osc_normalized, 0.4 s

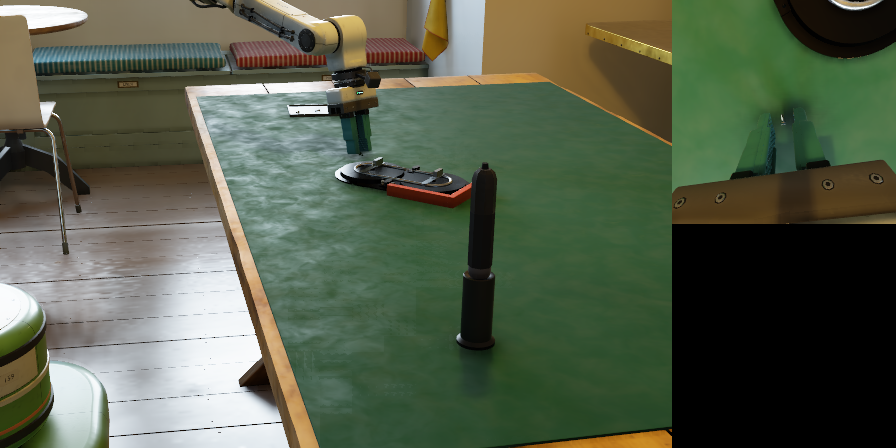R 766 50 18, 11 -20 -97, -86 -52 1, 22. Base. Camera 335 -1912 578, 18 92 -34, 98 -19 0

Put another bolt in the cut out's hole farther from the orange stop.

[-0.006, 0.013, 0.015, -0.663, -0.405, -0.004, 0.53, 0.000, 0.000, 0.000]
